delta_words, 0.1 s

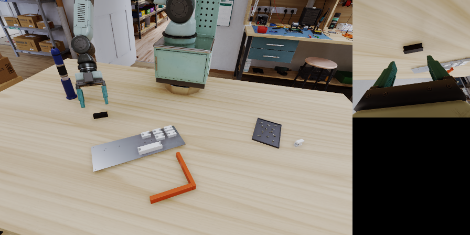R -316 422 626, 19 81 -55, 95 -1 32, 78. Camera 1247, 2 61 79, 100 -3 0

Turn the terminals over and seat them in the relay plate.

R right 6 down 4 away 8 tipnear 7 tipright 2 open 1
